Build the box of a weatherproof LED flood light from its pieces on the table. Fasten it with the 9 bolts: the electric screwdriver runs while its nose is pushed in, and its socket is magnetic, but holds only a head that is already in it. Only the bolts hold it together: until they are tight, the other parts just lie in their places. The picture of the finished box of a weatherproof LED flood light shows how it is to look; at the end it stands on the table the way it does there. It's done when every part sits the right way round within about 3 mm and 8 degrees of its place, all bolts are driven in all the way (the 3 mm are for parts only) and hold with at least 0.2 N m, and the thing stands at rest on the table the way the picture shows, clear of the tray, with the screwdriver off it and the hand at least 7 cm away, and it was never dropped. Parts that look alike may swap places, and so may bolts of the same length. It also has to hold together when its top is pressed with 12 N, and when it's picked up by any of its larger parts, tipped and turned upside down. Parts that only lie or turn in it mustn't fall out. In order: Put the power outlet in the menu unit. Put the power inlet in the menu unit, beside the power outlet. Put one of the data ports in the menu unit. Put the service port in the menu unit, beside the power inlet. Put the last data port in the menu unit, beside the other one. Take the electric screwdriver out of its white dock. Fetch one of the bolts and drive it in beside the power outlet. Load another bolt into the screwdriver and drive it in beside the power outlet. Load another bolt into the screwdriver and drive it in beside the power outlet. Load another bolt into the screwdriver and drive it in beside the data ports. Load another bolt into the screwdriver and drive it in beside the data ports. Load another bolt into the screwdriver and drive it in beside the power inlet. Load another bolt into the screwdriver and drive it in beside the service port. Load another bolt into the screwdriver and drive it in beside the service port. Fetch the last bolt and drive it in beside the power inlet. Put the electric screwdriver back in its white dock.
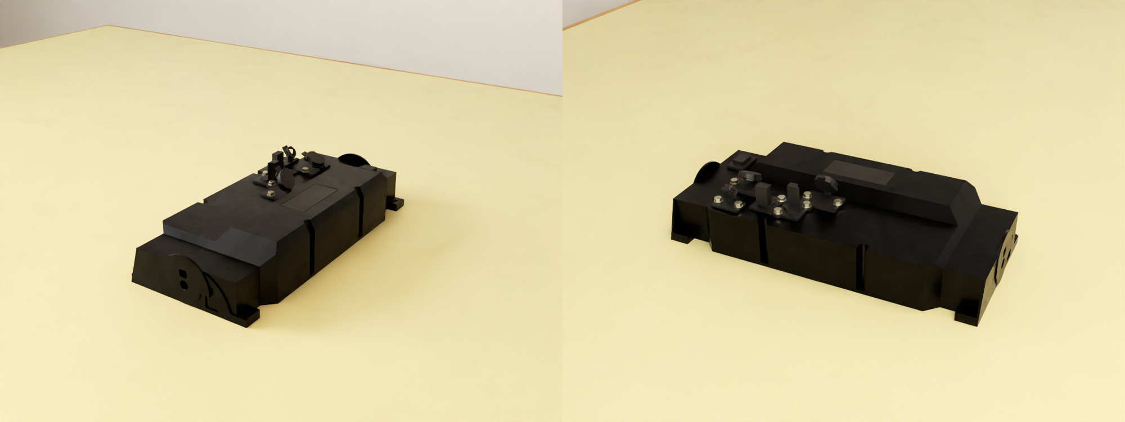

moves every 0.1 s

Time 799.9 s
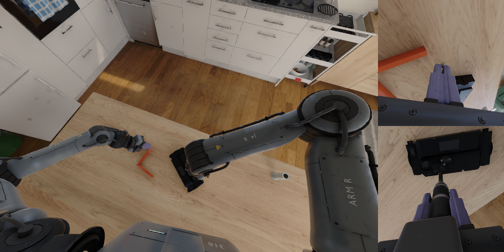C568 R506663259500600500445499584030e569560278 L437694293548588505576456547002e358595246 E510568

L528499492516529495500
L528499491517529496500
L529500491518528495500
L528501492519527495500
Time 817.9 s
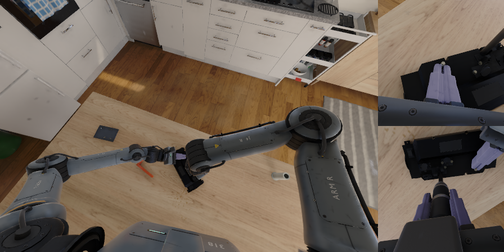C568 R506672260500600500445500584030e571576277 L490701279576565503505500400002e375619254 E510568

hold
hold
hold
hold
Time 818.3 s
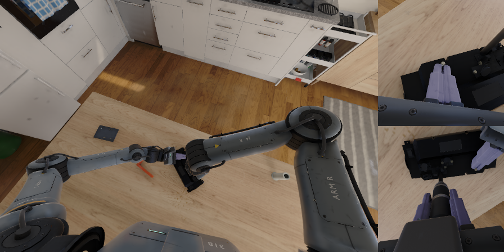C568 R506672260500600500445500584030e571576277 L490701279576565503505500400002e375619254 E510568

hold
hold
hold
hold
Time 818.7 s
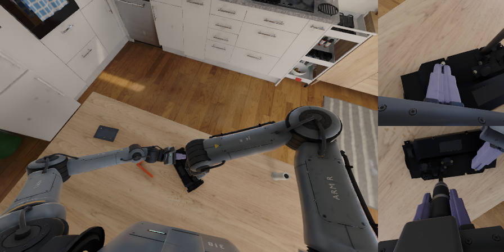C568 R506672260500600500445500584030e571576277 L490701279576565503505500400002e375619254 E510568

hold
hold
R500503500e498498500
R500501500e497493501
R500498500e497489502
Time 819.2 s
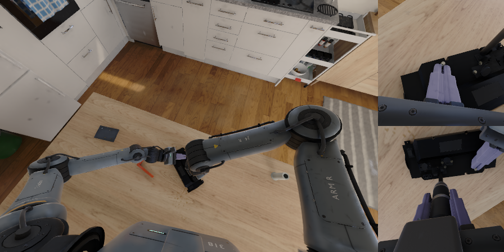C568 R506671259500600500445500584030e571574277 L490701278576565504505500400002e376618253 E510568

R501494500e497487502
R501487500 Le501499500
R501480500
R500481501 L500502500
